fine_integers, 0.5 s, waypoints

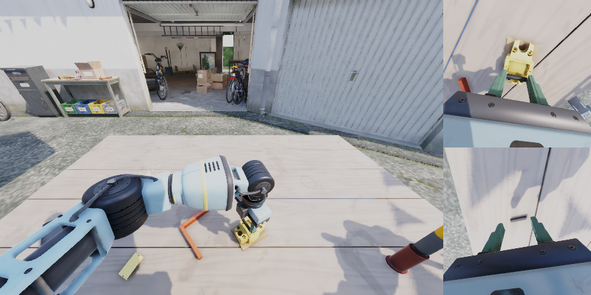R 386 -726 61, 0 0 -100, 95 31 0, 55. L 477 -89 80, 0 0 -100, -88 -47 0, 43. Base. Camera 204 0 565, 83 0 -56, 0 -100 0
38564,-72556,6114,18421,25447,-71,5534,47685,-8927,7973,-26939,16096,9,4256,0,0,0

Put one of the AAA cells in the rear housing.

38566,-72556,6132,18417,25447,-73,5534,47584,-9108,6599,-26940,16099,12,3964,1,13,0
